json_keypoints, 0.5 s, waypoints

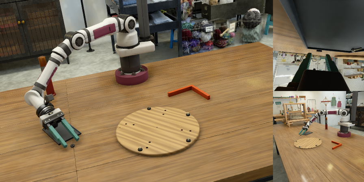R 472 -347 23, 77 44 -46, -49 87 0, 39. Camera 1395 -280 634, -88 19 -45, 25 96 -10
{"arm": {"points": [379.6, -399.1, 78.8, 486.9, -372.4, 23.4, 457.6, -320.7, 23.5]}}

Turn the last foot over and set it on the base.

{"arm": {"points": [378.8, -399.3, 64.0, 482.7, -366.8, 8.6, 460.0, -326.8, 8.6]}}
